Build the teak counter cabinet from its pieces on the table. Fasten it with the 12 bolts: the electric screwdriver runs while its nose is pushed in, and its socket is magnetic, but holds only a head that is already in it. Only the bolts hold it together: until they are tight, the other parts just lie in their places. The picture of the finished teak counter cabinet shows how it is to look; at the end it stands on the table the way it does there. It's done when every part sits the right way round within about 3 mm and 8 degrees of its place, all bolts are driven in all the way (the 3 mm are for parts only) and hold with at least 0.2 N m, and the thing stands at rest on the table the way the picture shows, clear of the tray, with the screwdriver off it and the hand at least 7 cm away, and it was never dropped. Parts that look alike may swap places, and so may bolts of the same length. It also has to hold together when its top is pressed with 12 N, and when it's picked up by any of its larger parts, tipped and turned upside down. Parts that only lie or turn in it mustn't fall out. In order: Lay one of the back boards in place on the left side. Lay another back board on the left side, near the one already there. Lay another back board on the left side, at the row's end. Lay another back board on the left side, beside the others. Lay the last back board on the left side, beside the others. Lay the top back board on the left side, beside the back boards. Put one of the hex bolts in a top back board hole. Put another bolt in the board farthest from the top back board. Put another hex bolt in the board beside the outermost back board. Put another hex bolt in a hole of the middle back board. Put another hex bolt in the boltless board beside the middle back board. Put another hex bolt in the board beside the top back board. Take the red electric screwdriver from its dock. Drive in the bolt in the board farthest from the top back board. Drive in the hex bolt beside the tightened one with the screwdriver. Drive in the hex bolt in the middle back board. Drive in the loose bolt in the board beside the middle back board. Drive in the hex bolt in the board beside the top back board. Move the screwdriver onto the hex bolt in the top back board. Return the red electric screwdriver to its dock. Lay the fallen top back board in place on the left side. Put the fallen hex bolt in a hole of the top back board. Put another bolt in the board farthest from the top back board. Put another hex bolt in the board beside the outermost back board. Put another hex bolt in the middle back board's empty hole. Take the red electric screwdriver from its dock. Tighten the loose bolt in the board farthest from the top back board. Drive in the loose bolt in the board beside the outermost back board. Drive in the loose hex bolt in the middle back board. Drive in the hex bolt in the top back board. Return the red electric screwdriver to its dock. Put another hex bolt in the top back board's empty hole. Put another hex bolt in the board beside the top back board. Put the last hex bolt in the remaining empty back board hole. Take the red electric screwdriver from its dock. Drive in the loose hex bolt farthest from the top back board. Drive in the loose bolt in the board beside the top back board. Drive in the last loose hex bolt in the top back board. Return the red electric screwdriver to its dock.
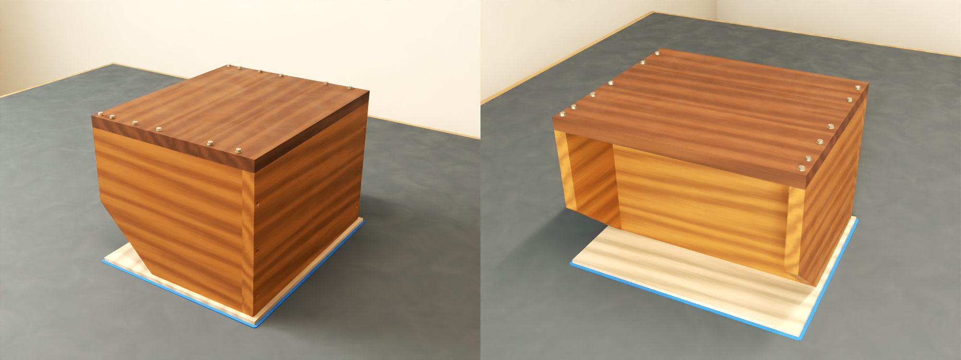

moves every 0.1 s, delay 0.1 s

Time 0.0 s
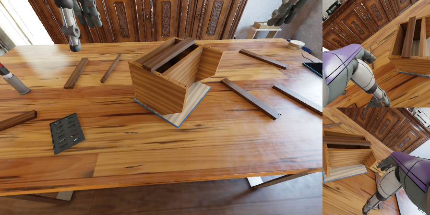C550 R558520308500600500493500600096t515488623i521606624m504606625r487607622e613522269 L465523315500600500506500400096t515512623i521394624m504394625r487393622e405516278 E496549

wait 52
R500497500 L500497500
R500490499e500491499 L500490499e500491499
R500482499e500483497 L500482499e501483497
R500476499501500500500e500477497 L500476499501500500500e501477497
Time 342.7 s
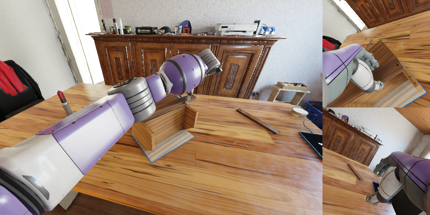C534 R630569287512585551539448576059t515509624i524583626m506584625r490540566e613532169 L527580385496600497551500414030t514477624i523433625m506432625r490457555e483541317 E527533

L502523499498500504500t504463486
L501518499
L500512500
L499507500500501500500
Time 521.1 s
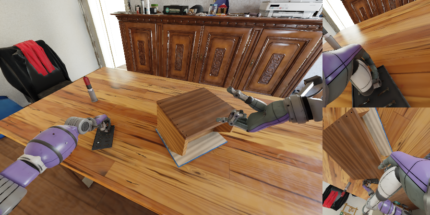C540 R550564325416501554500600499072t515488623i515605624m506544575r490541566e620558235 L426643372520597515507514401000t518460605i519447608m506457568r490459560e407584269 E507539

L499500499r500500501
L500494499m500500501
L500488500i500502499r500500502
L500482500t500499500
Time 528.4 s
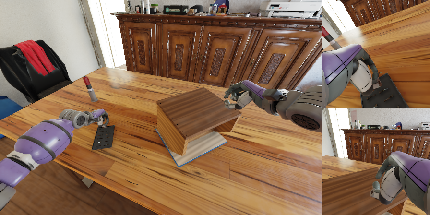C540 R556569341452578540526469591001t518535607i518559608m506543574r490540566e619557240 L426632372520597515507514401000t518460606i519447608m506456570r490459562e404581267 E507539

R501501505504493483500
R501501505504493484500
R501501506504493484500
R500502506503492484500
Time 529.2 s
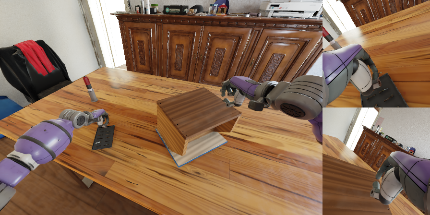C540 R558571346485589542485456589001t518535607i518559608m506543574r490540566e617555247 L426632372520597515507514401000t518460606i519447608m506456570r490459562e404581267 E507539

R501502507502491484500
R500501506501491485500
R500501506501490486500
R501502506501490486500e499491507
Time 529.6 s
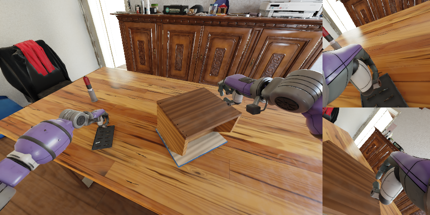C540 R559572349500590543464460584001t518535607i518559608m506543574r490540566e616553251 L426632372520597515507514401000t518460606i519447608m506456570r490459562e404581267 E507539

R501503506501490485500
R501502506500489485500
R501502506500488486500 L501499500
R501502506500488486500 L503497499501501501500e497496500
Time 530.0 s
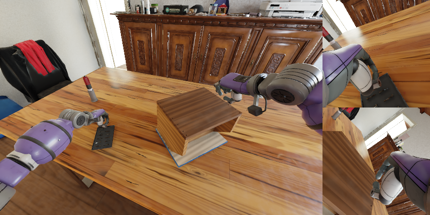C540 R560572351513588545442469576001t518535607i518559608m506543574r490540566e615550254 L426632372520597515507514401000t518460606i519447608m506456570r490459562e404581267 E507539

R502502506500488486500 L506494498501503502500
R502502507500487487500 L510490498502504502500
R501504506500487488500 L514486497502505503500
R501502506500486488500 L518482496503506504500
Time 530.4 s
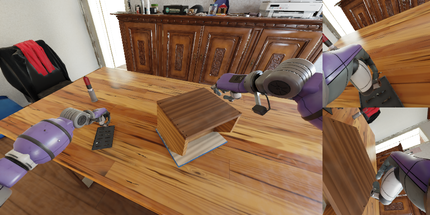C540 R561574355521584549424483563001t518535607i518559608m506543574r490540566e613547257 L429629371518597517502517401000t518460606i519447608m506456570r490459562e402580267 E507539

R502502506500486488500 L523479495504508505500
R502502506500486489500 L528476493505510506500
R502503506499486490500 L530474493506510507500
R503502506499485490500 L533472492506511508500
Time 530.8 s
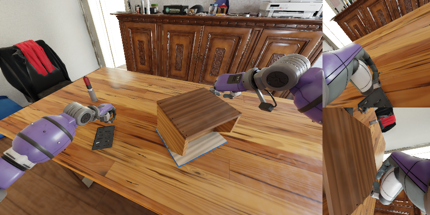C540 R562575357525581554411497545001t518535607i518559608m506543574r490540566e612546260 L439619369512597522488523403000t518460606i519447608m506456570r490459562e401579266 E507539

R503502506500484490500 L534471492506512507500
R502503506500484491500 L534472492507512507500
R502502506500484492500 L535475491507512507500
R502502506500484493500 L536475491507512507500
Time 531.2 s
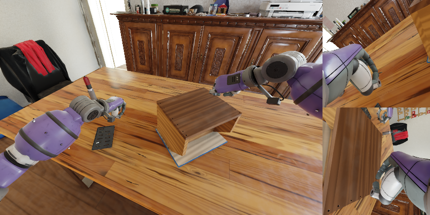C540 R563576360522577559403511523001t518535607i518559608m506543574r490540566e610545264 L454607366505595530469530410000t518460606i519447608m506456570r490459562e401578268 E507539

R503502506500484493500 L535476492508512507500
R504502507499483493500 L535478492508512507500
R504502507500483494500 L534479492508511507500
R503503507500482495500 L536480492509511507500
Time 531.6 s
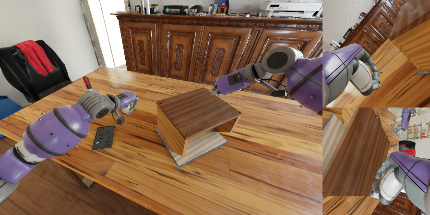C540 R564576363515576564402521497001t518535607i518559608m506543574r490540566e606544268 L469596362501591541450536421000t518460606i519447608m506456570r490459562e404578271 E507539

R503503506500483496500 L536482492509511507500
R503502506501482496500 L535483492509511506500
R503501507501482497500 L534485492508511506500
R503501507500483498500e485493515 L534486493509510507500e513497513
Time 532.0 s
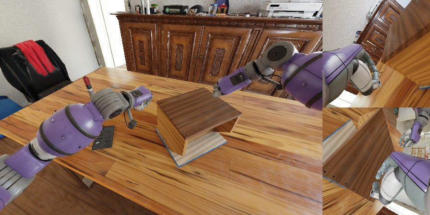C540 R565578366501575567408527472001t518535607i518559608m506543574r490540566e601545273 L485588359500585553434540436000t518460606i519447608m506456570r490459562e410579276 E507539

R504502507500483498500 L535486492510510507500
R504502506501484499500 L534487491510510507500
R502502505501486500500 L532489492509510506500
R502501504500490499500 L528491494507509505500
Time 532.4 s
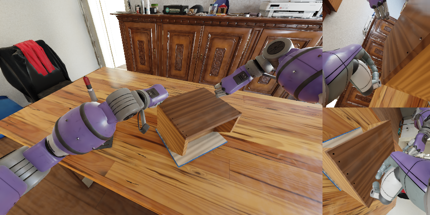C540 R566578369485574566418528450001t518535607i518559608m506543574r490540566e594542280 L500582356500576565421540453000t518460606i519447608m506456570r490459562e416578282 E507539

R501501502500494499500 L521494495505506504500
R501501501500496500500 L516495496505505503500
R501500501500497500500 L512496497504504502500
L506498499
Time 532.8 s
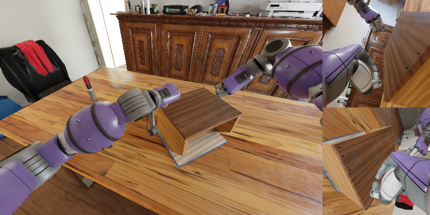C540 R566579370479574564424528442001t518535607i518559608m506543574r490540566e588541284 L509579354502570571415538464000t518460606i519447608m506456570r490459562e422578285 E507539

hold
hold
hold
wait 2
L501500500501500501500
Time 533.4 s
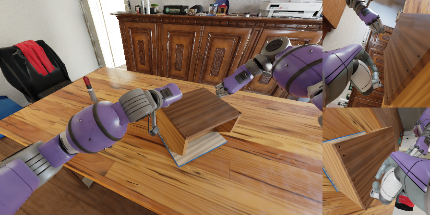C540 R566578370479574564424529442001t518535607i518559608m506543574r490540566e587540284 L510579354502570572415539465000t518460606i519447608m506456570r490459562e423578285 E507539

R500501501500499500500 L506499499502501502500
R500501501500498500500 L512497497503503502500
R500500501500497500500 L518495496505505504500
R501500501500497500500 L524495495507506505500
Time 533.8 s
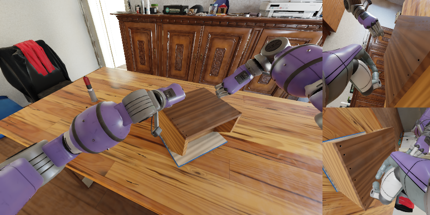C540 R566579370478574563425529440001t518535607i518559608m506543574r490540566e586540285 L513578353502567574412537469000t518460606i519447608m506456570r490459562e424578286 E507539

L528495494508507506500
R500500500500499500500 L531495494510508506500
R500500500 L532495493510509506500
L534495493510510507500
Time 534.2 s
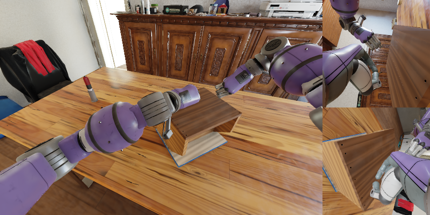C540 R566579370476574563427529438001t518535607i518559608m506543574r490540566e584539286 L526575351505557582407532484000t518460606i519447608m506456570r490459562e432578290 E507539

L534496493511509508500
L536497492511509508500e522493509
L535498493511508508500
L534499494511508508500
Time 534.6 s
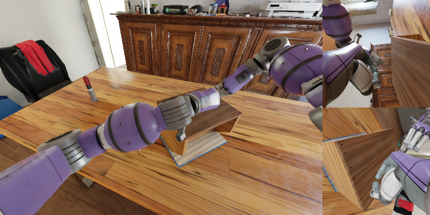C540 R566579370476574563427529438001t518535607i518559608m506543574r490540566e584539286 L542573348511544589402522501000t518460606i519447608m506456570r490459562e441575293 E507539

L533500493510508507500
L532499494510508507500
L527500495509507507500
L522500495507506505500
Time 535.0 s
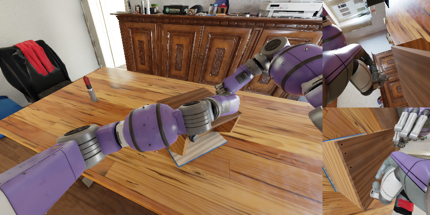C540 R566579370476574563427529438001t518535607i518559608m506543574r490540566e584539286 L556572346517531594402509515000t518460606i519447608m506456570r490459562e451573296 E507539

L518501496506504504500
L515500497505503503500
L509501498503502502500
L505501499501502501500
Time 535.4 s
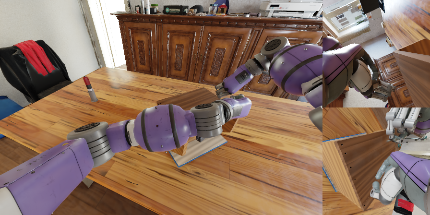C540 R566579370476574563427529438001t518535607i518559608m506543574r490540566e584539286 L564572344521524595402502521000t518460606i519447608m506456570r490459562e457571297 E507539

L502500500500501501500
hold
hold
hold
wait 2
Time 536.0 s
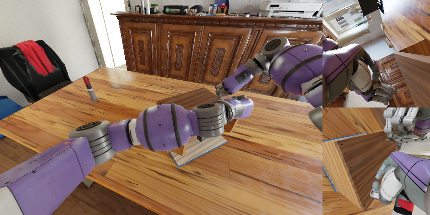C540 R566579370476574563427529438001t518535607i518559608m506543574r490540566e584539286 L565572344522524595402500522000t518460606i519447608m506456570r490459562e459570297 E507539

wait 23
B500497502
B499493505
B499488508
B498483511
